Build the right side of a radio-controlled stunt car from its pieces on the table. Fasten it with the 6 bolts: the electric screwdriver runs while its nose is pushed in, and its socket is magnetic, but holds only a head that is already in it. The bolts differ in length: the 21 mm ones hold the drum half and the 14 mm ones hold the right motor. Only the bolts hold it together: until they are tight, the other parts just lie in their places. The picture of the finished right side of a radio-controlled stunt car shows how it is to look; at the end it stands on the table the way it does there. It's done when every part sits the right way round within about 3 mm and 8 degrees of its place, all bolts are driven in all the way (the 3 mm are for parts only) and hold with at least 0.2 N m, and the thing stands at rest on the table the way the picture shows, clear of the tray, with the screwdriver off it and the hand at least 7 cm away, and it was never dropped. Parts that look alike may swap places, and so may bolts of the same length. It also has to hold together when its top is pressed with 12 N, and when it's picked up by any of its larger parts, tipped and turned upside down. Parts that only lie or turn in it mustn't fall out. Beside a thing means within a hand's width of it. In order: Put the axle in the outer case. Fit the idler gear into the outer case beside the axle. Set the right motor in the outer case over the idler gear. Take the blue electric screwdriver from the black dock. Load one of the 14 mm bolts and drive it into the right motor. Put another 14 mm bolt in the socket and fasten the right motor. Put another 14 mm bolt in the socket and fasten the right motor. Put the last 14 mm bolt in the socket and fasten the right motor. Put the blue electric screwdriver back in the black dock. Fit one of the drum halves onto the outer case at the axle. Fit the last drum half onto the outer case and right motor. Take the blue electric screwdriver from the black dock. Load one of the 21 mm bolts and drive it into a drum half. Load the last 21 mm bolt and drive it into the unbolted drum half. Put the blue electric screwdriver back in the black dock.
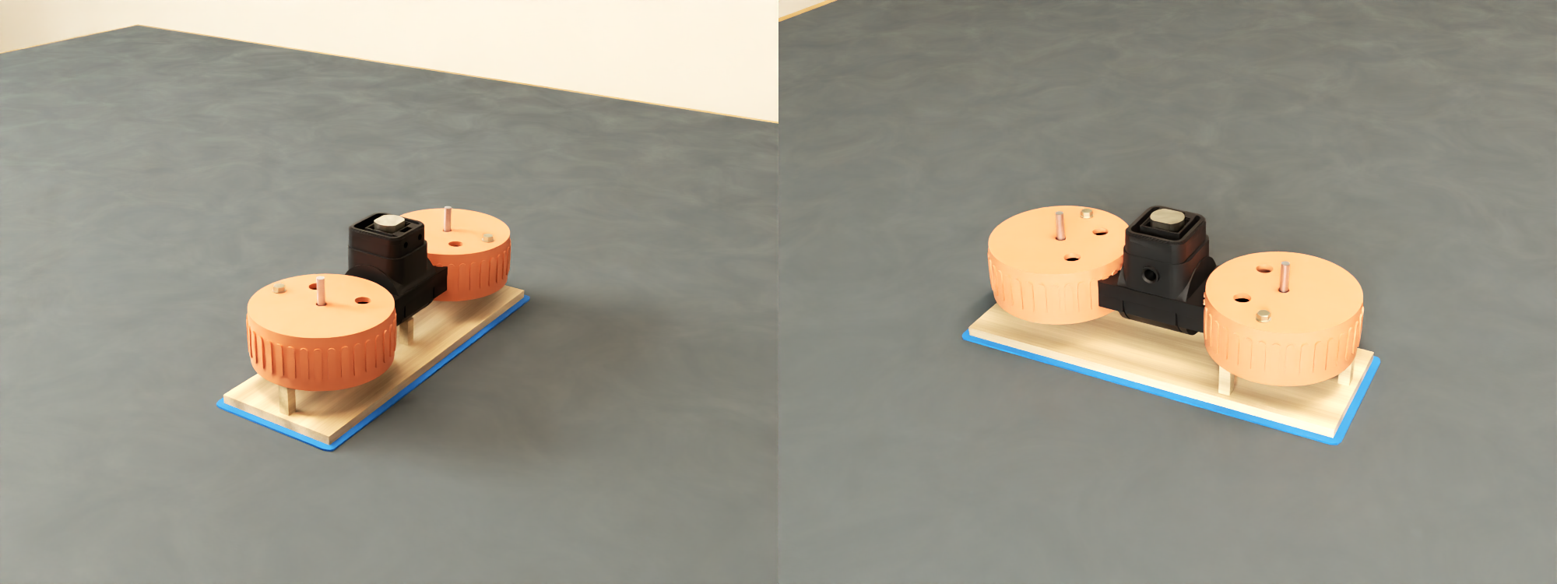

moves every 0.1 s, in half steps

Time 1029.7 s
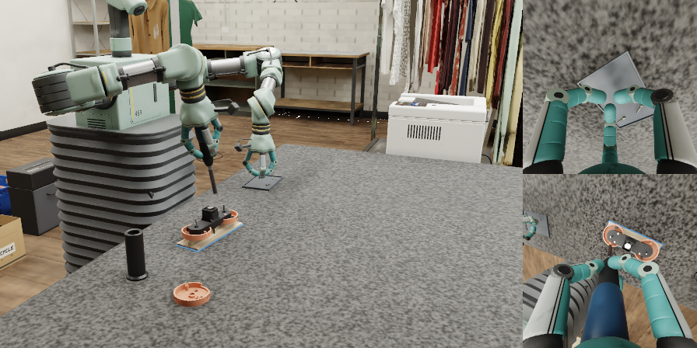C517 R467579566516595528437532429020t500482645i515497643m491519644e391536530 L500626664500600500408500539013t500515633i512493633m487493632e505537728

Rt499524486
Rt499524486
Rt499524486
Rt499524486
Rt499524486
Rt499524486
Rt499524486
Rt499524486m520470480
Rt499524486
Rt499524486
Rt499524486m520470479
Rt499524486
Rt499524486
Rt499524486
Rt499524486
Rt499524486
Rt499524486
Rt499524486
Rt499524486
Rt499524486
Rt499524486
Rt499524486
Rt499524486
Rt499524486
Rt499524486
Rt499524486
Rt499524486
Rt499524486
Rt499524486
Rt499524486
Rt499524486
Rt499524486
Rt499524486
Rt499524486
Rt499524486
Rt499524486
Rt499524486
Rt499524486
Rt499524486
Rt499524486
Rt499524486
Rt499524486
Rt499524486
Rt499524486
Rt499524486
Rt499524486
Rt499524486
Rt499524486
Rt499524486
Rt499524486
Rt499524486
Rt499524486
Rt499524486
Rt498524486
Rt498524486
Rt498524486
Rt498524486
Rt498524486m520470480
Rt498524486
Rt498524486 L502498504498498500500
Rt498524486 L509498505498494500500
Rt498524486 L519500508498490500500
Rt498524486 L525502509500486500500
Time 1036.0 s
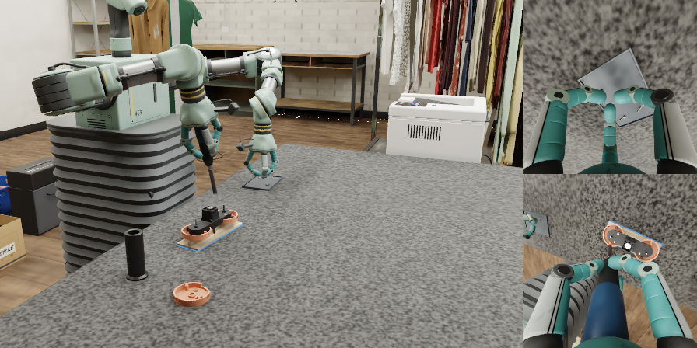C517 R467579566516595528437532429020t500482645i515497643m491519644e391536530 L501626664500600500407500536013t500515633i512493633m487493632e505538729

Rt498524486 L531502509500484500500
Rt498524486 L529502509500484500500
Rt498524486 L523502507500486500500
Rt498524486 L515500506500490500500
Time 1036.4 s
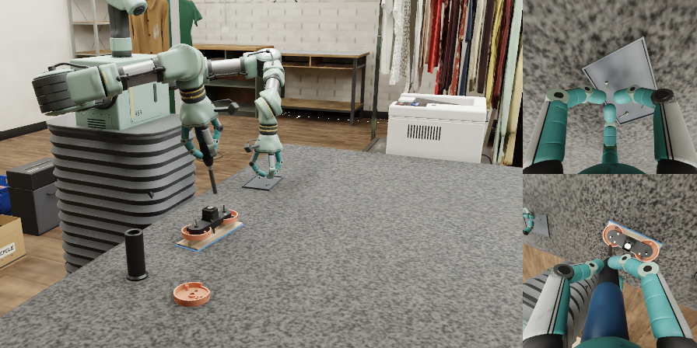C517 R467579566516595528437532429020t500482645i515497643m491519644e391536530 L506627665500600500404500528013t500515633i512493633m487493632e505539730

Rt498524486
Rt498524486
Rt498524486 L500498502
Rt498524486
Rt498524486
Rt498524486
Rt498524486
Rt498524486
Rt498524486
Rt498524486
Rt498524486
Rt498524486
Rt498524486
Rt498524486
Rt498524486
Rt498524486
Rt498524486
Rt498524486
Rt498524486i476497485
Rt498524486
Rt498524486
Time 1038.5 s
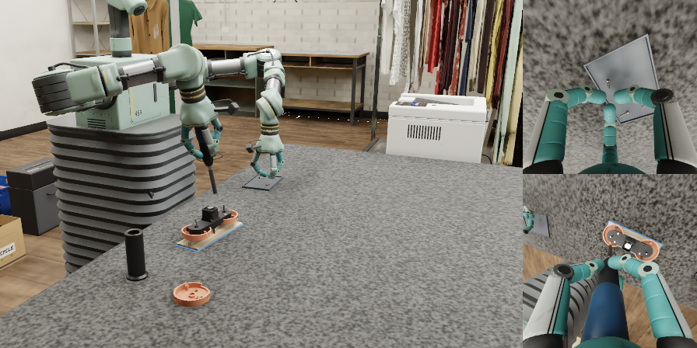C517 R467579566516595528437532429020t500482645i515497643m491519644e391536530 L507627666500600500404500527013t500515633i512493633m487493632e505539730

Rt498524486
Rt498524486
Rt498524486
Rt498524486
Rt498524486
Rt498524486
Rt498524486i476496485
Rt498524486
Rt498524486
Rt498524486
Rt498524486
Rt498524486
Rt498524486
Rt498524486
Rt498524486
Rt498524486
Rt498524486
Rt498524486
Rt498524486
Rt498524486
Rt498524486
Rt498524486
Rt498524486
Rt498524486
Rt498524486
Rt498524486
Rt498524486
Rt498524486
Rt498524486
Rt498524486
Rt498524486
Rt498524486
Rt498524486 L498500502500502500500
Rt498524486 L498504500500506500500
Rt498524486 L498508498500510500500
Rt498524486 L498510498500514498500
Rt498524486 L498510498500512498500
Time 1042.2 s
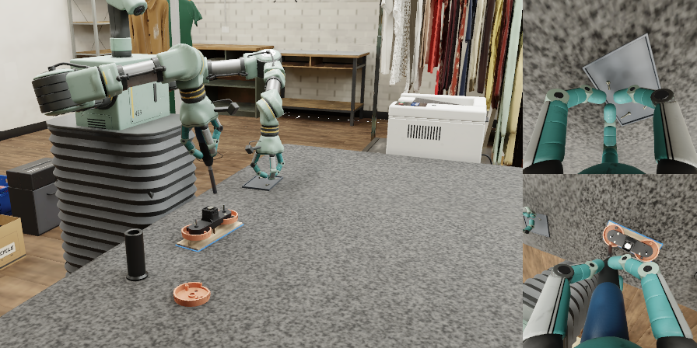C517 R467579566516595528437532429020t500482645i515497643m491519644e391536530 L507628665500600500405500530013t500515633i512493633m487493632e505539729

Rt498524486 L498510500
Rt498524486 L498510502500504500500
Rt498524486 L498512502
Rt498524486 L498512502
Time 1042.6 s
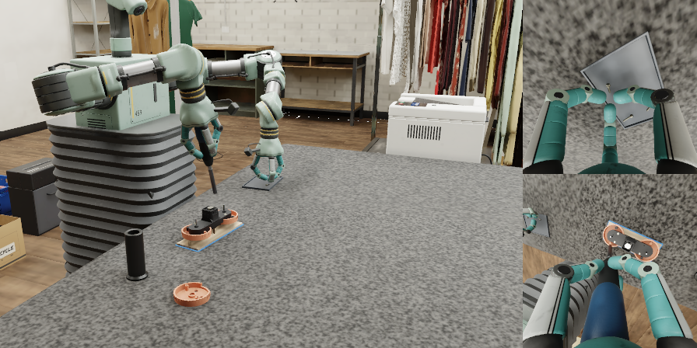C517 R467579566516595528437532429020t500482645i515497643m491519644e391536530 L507630665500600500406500534013t500515633i512493633m487493632e505540729

Rt498524486 L498512502
Rt498524486 L498510502
Rt498524486 L498512502
Rt498524486 L498510500
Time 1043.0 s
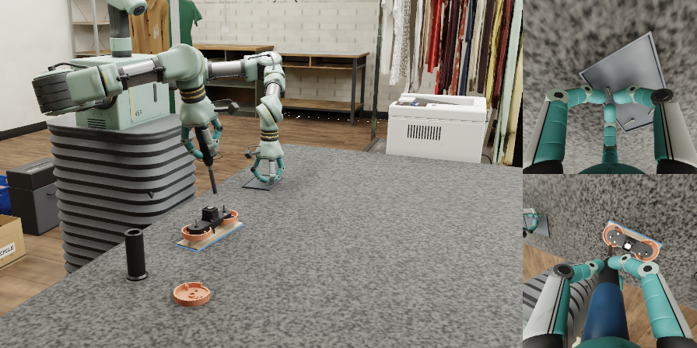C517 R467579566516595528437532429020t500482645i515497643m491519644e391536530 L507632665500600500406500534013t500515633i512493633m487493632e506542728

Rt498524486 L498508500
Rt498524486 L498504500
Rt498524486 L500502502
Rt498524486 L500502502
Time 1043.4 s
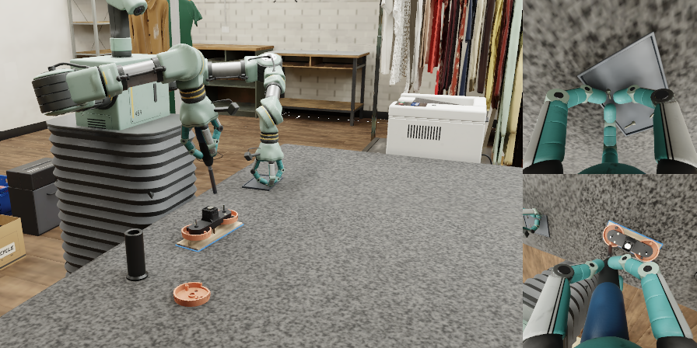C517 R467579566516595528437532429020t500482645i515497643m491519644e391536530 L506633665500600500406500534013t500515633i512493633m487493632e506543728

Rt498524486 L498502504
Rt498524486 L498502504
Rt498524486 L498504504
Rt498524486
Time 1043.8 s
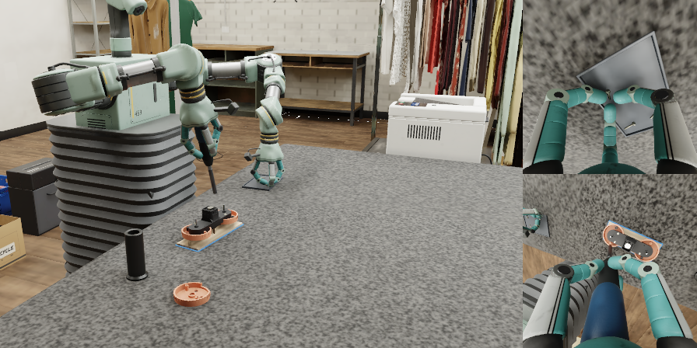C517 R467578566516595528437532429020t500482645i515497643m491519644e391536530 L506634665500600500406500534012t500514633i512493632m487493632e506543728

Rt498524486 L498498502
Rt498524486
Rt498524486
Rt498524486 Li501499500
Rt498524486
Rt498524486 Li501498501
Rt498524486
Rt498524486 Lt500495500i496501501m504502500
Rt498524486 L500498502i496502500
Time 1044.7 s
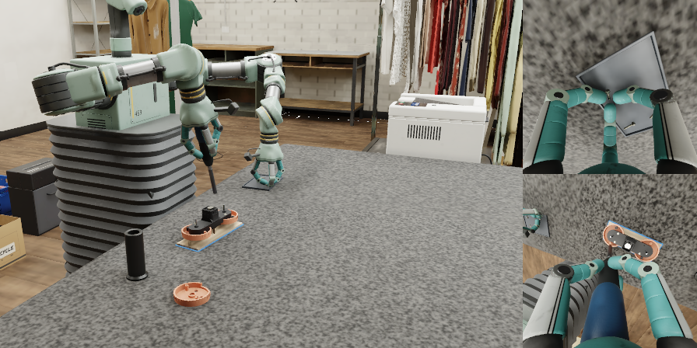C517 R467579566516595528437532429020t500482645i515497643m491519644e391536530 L506634665500600500406500534009t500512633i511493633m489494633e506543728

Rt498524486 Lt500495500i496502500m504502500
Rt498524486 Lt500495500i495503500m504502500
Rt498524486 L498494502t500495500m504502500
Rt498524486 Lt500495500i496503500m504502500
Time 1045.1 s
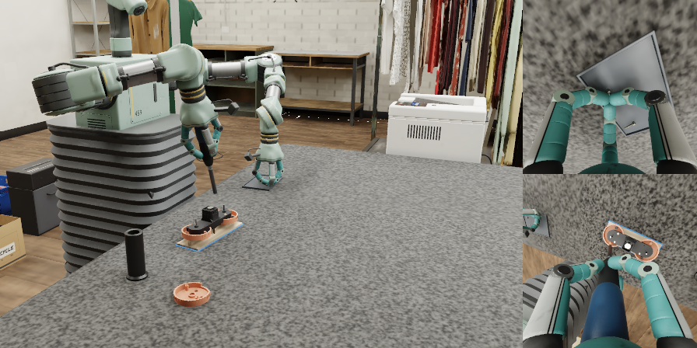C517 R467579566516595528437532429020t500482645i515497643m491519644e391536530 L507634665500600500406500534000t500507633i507495634m493496633e506543728

Rt498524486 L498500502t500499499i499501499m501501499
Rt498524486 Lt500497496i496503495m504502496
Rt498524486 L498504502i495503495m504503495
Rt498524486 Lt500496497i494504496m505503496
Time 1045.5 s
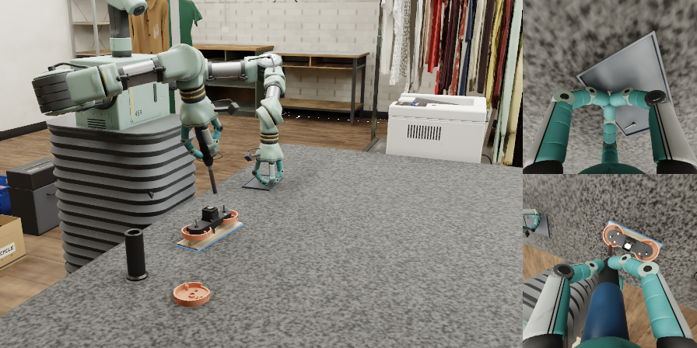C517 R467579566516595528437532429020t500482645i515497643m491519644e391536530 L507634665500600500406500534000t500507632i507496632m493496632e506543728

Rt498524486
Rt498524486
Rt498524486
Rt498524486 L498500502
Rt498524486 L498498502
Rt498524486
Rt498524486
Rt498524486
Rt498524486 L498500502
Rt498524486
Rt498524486
Rt498524486
Rt498524486
Rt498524486
Rt498524486
Rt498524486
Rt498524486
Rt498524486
Rt498524486
Rt498524486
Rt498524486
Rt498524486
R498494504t498524486 L498498502
R499492510502500498500t498524486
R500488522506502495500t498524486 L498492504
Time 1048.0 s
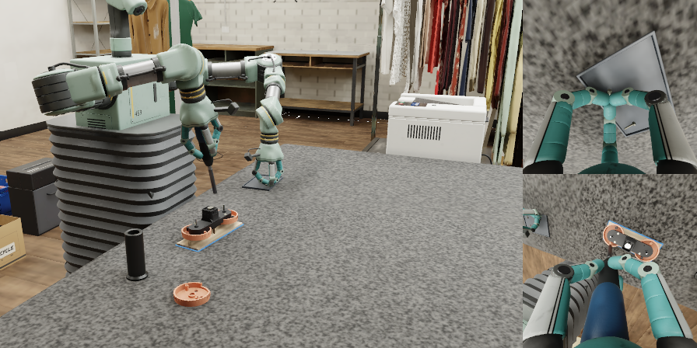C517 R467578566516595528437532429020t500482645i515497643m491519644e391536530 L507634665500600500406500534000t500507633i507496633m494496632e506543728

R502482538511504491500t498524486 L498482504
R504476556519506486500t498524486 L498468500498500500500
R507466576524506481500t498524486 L497452490494498503500
R508460590530508477500t498524486 L491440477489496507500
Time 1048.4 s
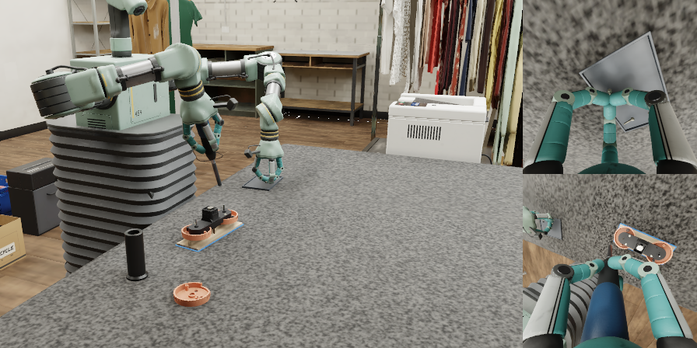C517 R468576573522591535437541434020t500482645i515497643m491519644e390538530 L507630665500600499406500534000t500507633i507496633m494496632e505541729

R511454599533508474500t498524486 L483428456481490514500
R512456603535508474500t498524486 L477420436474486521500
R515458601535508474500t498524486 L466416417465482530500
R517468595532508478500t498524486 L459416404460478535500
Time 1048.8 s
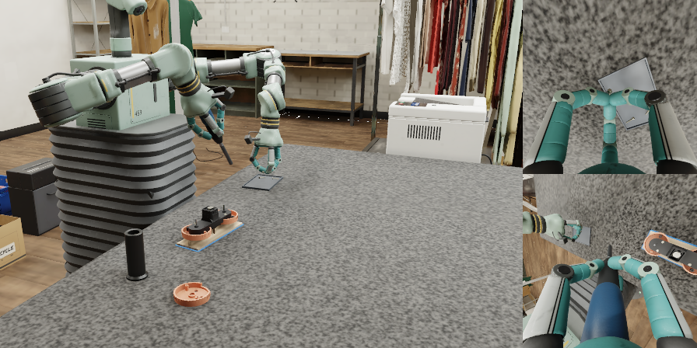C517 R470569589536580549441560445020t500482645i514497643m491520644e389542529 L503619656491599488404495529000t500507633i507496633m494496632e505539730

R520480584526506481500t498524486m520471480 L456414398458478539500
R520494572521504486500t498524486i477496486 L456416398458478539500
R518506556t498524486 L461426406462480539500
R515512541507502495500t498524486m521470479 L466438417468482534500
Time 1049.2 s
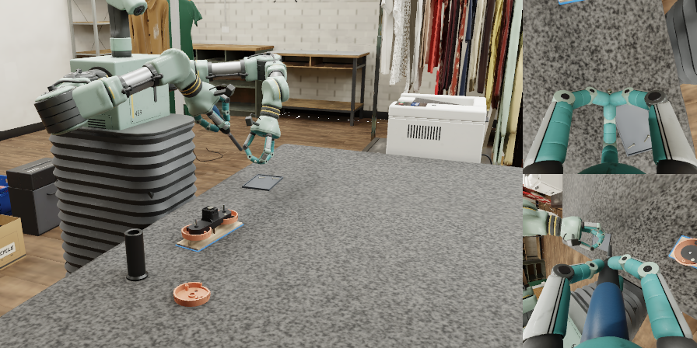C517 R473567600543571556445570454020t500482645i514498643m492520644e392546530 L497608641477592468404483521000t500507633i507496633m494496632e506543730

R509512527t498524486 L475454438475488527500
R506508517t498524486 L483466460482492518500
Rt498524486m520470480 L490480479
Rt498524486
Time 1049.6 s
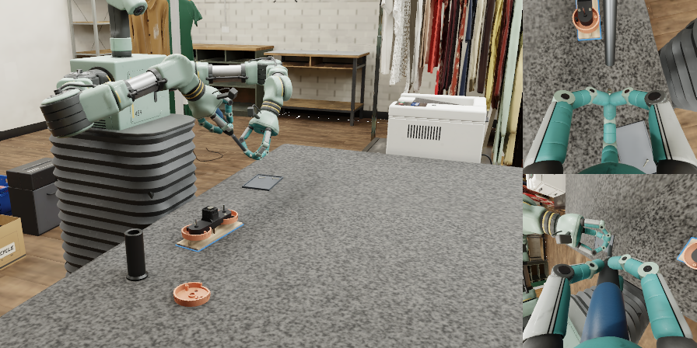C517 R475570604544569557446572456020t500482645i514498643m492520644e394547530 L494601631467583454406472517000t500507633i507496633m494496632e506547728

Rt498524486 L496494498
Rt498524486
Rt498524486 L498496500
Rt498524486
Rt498524486
Rt498524486
Rt498524486
Rt498524486
Rt498524486
Rt498524486
Rt498524486
Rt498524486
Rt498524486
Rt498524486
Rt498524486
Rt498524486
Rt498524486
Rt498524486
Rt498524486
Rt498524486
Rt498524486
Rt498524486
Rt498524486
Rt498524486
Rt498524486
Rt498524486
Rt498524486
Rt498524486
Rt498524486
Rt498524486
Rt498524486
Rt498524486
Rt498524486
Rt498524486
Rt498524486
R498498502498496496500t498524486
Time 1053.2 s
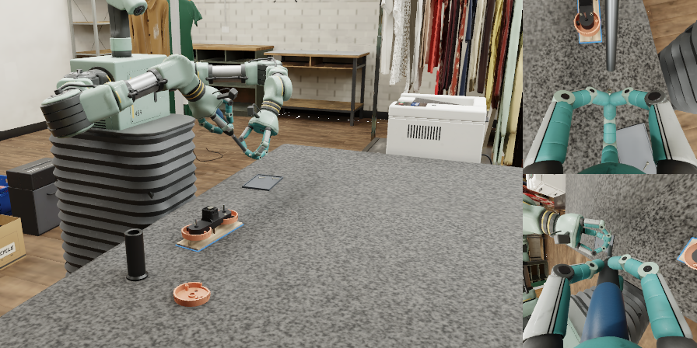C517 R476570604544569557446572456020t500482645i514498643m492520644e394547530 L493600630466582453406471517000t500507633i507496633m494496632e506547728

R500498504495492493500t498524486
R501500508488482485500t498524486
R503502510481470476500t498524486
R506504513476458466500t498524486
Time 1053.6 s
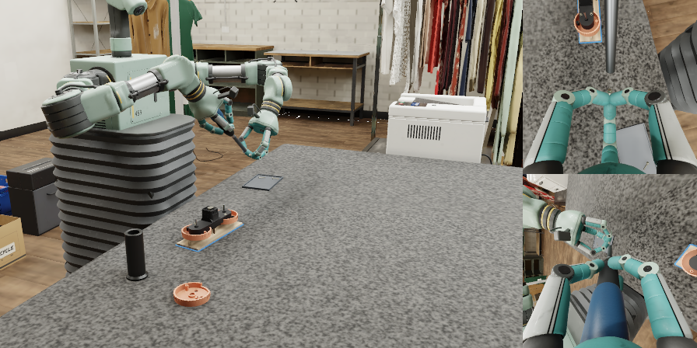C517 R476570605545569558454573449020t500482645i514498643m492520644e395548531 L493600630466582453406471517000t500507633i507496633m494496632e506547728

R508504515471450461500t498524486e517500504
R510504515469446457500t498524486i478496486
R512504515469444455500t498524486 L498498502
R512506513471448459500t498524486
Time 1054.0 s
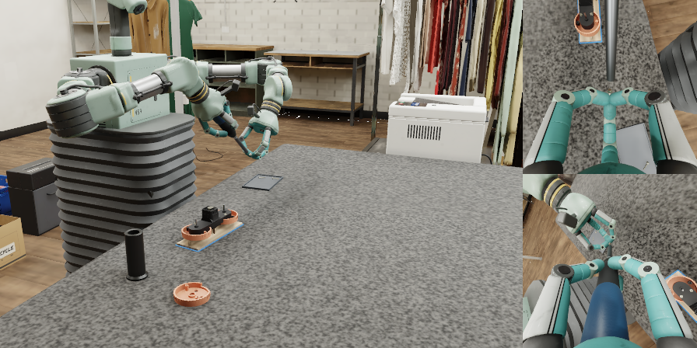C517 R477571606543568559482571432020t500482645i514497643m492520644e397548531 L493600630466582453406471517000t500507633i507496633m494496632e506546728

R510506513476456464500t498524486
R508504513481470474500t498524486
R505504511488482485500t498524486 L498496502
R503502510t498524486
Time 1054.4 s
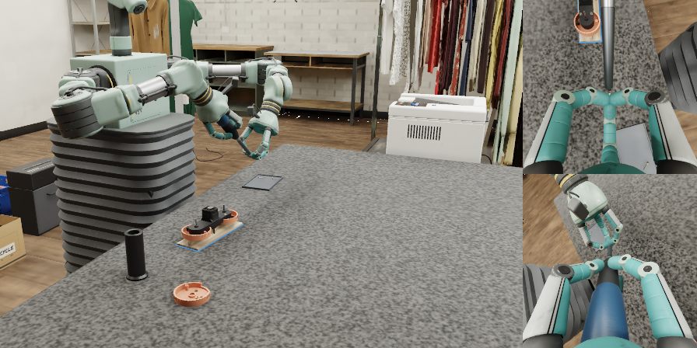C517 R479573608543568560512561422020t500482645i514497643m492520644e399549532 L493600630466582453406471517000t500507633i507496633m494496632e506546728

R501502506t498524486
R498500504507512509500t498524486
R496500502519532526500t498524486
R494498503531552541500t498524486
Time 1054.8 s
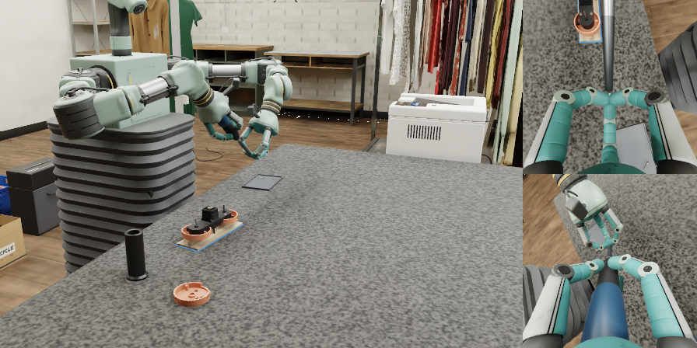C517 R480574609542568560507563423020t500482645i514497643m492520644e400549532 L493600630466582453406471517000t500507633i507496633m494496632e506546728

R494498503536564550500t498524486
R494498503538568554500t498524486
R498496502539570556500t498524486
R498498502541570556500t498524486
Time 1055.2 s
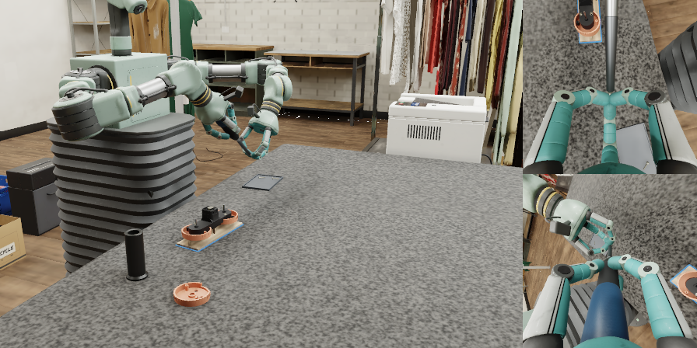C517 R479574609544568558464573442020t500482645i514497643m492520644e399549532 L493600630466582453406471517000t500507633i507496633m494496632e506546728

R500498500541570558500t498524486e506496501
R498500500541570558500t498524486
R496500498541570556500t498524486i478496487
R494500501539570556500t498524486
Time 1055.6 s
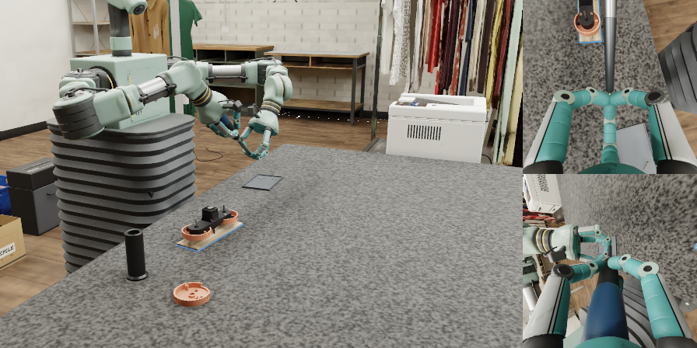C517 R479575608545569557427565477020t500482645i514497643m492520644e400549532 L493600630466582453406471517000t500507633i507496633m494496632e506547728

R492500503539570556500t498524486
R494498505524544536500t498524486
R496498504502504504500t498524486
R500496504481466474500t498524486
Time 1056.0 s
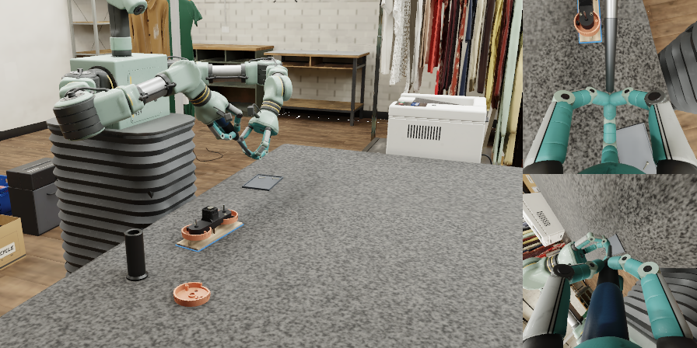C517 R478575609545571555413549508020t500482645i514497643m492520644e400549532 L493600630466582453406471517000t500507633i507496633m494496632e506547728

R502494504467444455500t498524486
R502494502462434448500t498524486
R502494502459430444500t498524486
R500496502459430442500t498524486
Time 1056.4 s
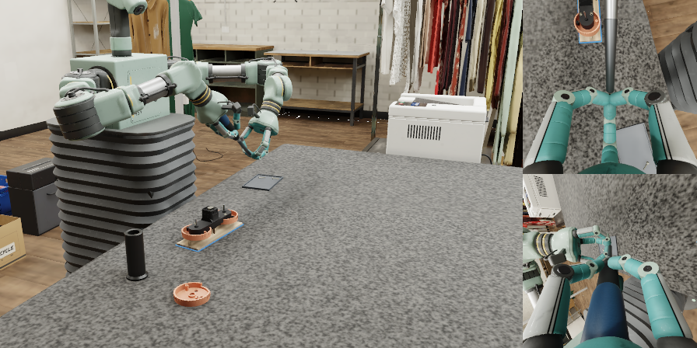C517 R479575609544570556431567472020t500482645i514497643m492520644e400549532 L493600630466582453406471517000t500507633i507496633m494496632e506547728

R500496504459430442500t498524486
R500496504459430444500t498524486
R500494504459430444500t498524485
R500494504459430444500t498524486m520469480
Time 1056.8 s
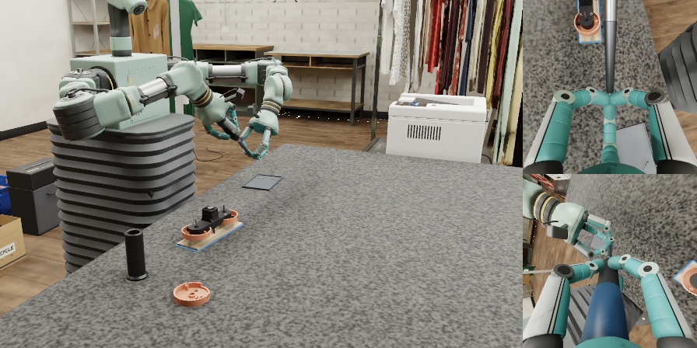C517 R479574609544568558470572438020t500482645i514497643m492520644e400549532 L493600630466582453406471517000t500507633i507496633m494496632e506547728

R498494504459430444500t498524485m520469479
R498494504474456465500t498524486m520469480
R498496502498496496500t498524485m519470480
R498498500519534528500t498524485e500496500
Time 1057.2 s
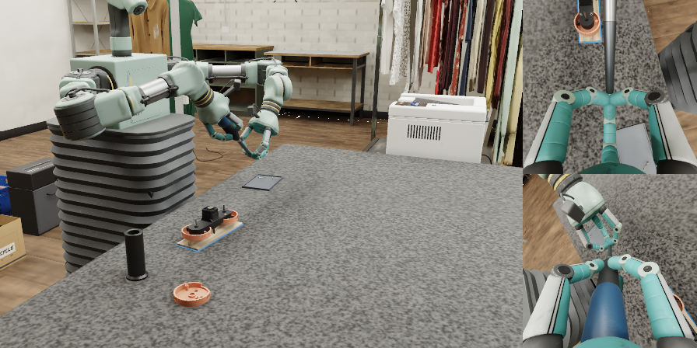C517 R480574609543568560503565424020t500482645i514497643m492520644e400549532 L493600630466582453406471517000t500507633i507496633m494496632e506547728

R498498500533556547500t498524485 Le500504496
R496498500538566554500t498524486
R496500500539568556500t498524485
R496500500539570556500t498524485
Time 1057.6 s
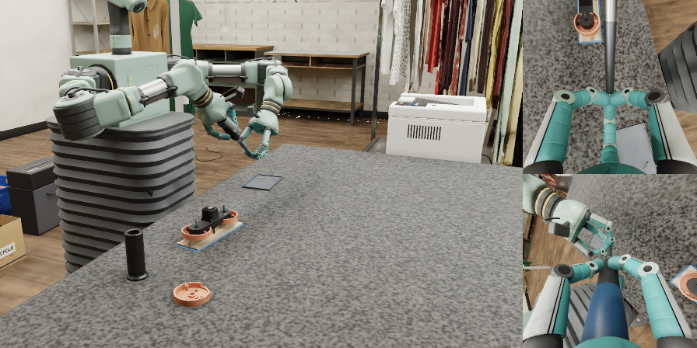C517 R480574609544568558464573442020t500482645i514497643m492520644e400550532 L493600630466582453406471517000t500507633i507496633m494496632e506547728

R496500500539570556500t498524485
R494500503539570556500t498524485e504498502
R494500503539570556500t498524486i479496487
R494498503531556547500t498524486
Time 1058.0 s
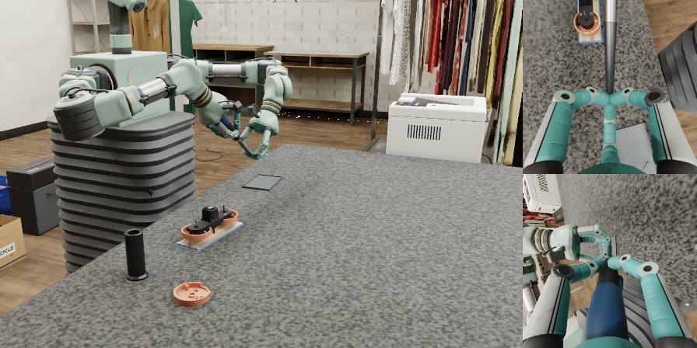C517 R479575609545569556428565477020t500482645i514497643m492520644e400550532 L493600630466582453406471517000t500507633i507496633m494496632e506546728

R496496500522538532500t498524486m520469480
R494492497t498524486
R493486493t498524486
R489482489498498500500t498524486m519470480
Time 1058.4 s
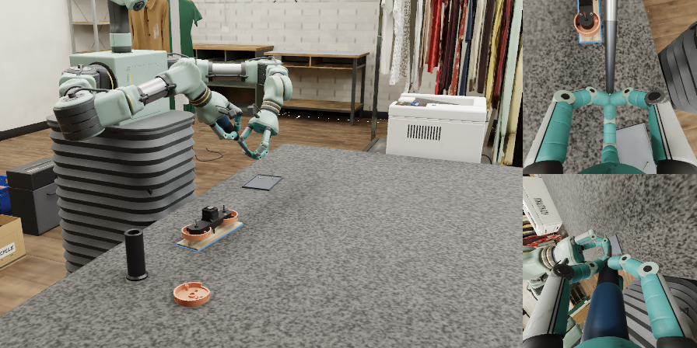C517 R479575608545570556417556496020t500482645i514497643m492520644e400549532 L493600630466582453406471517000t500507633i507496633m494496632e506546728

R488480487495492494500t498524486
R486478487488482485500t498524485
R487478489481468476500t498524485 L498498502
R487478491476458466500t498524485
